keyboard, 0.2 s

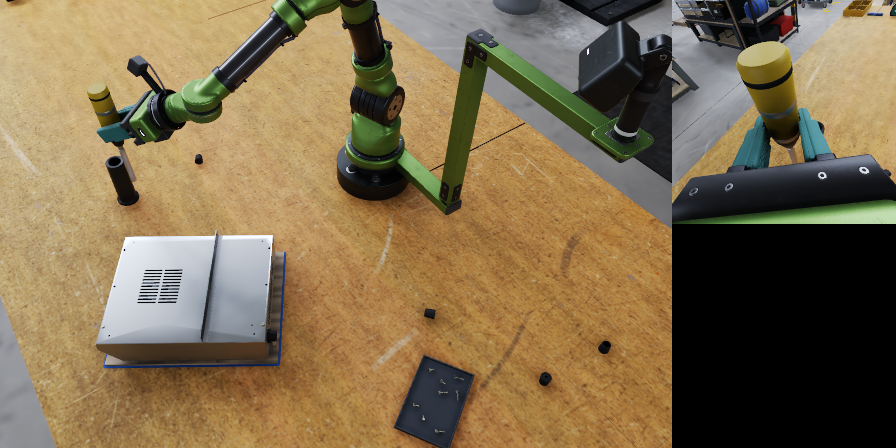R -412 721 866, -86 45 25, 27 0 96, 36. Camera 997, 0 75 66, 100 1 0

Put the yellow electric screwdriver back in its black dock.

> a28 f4 w36 e4 j1 x36
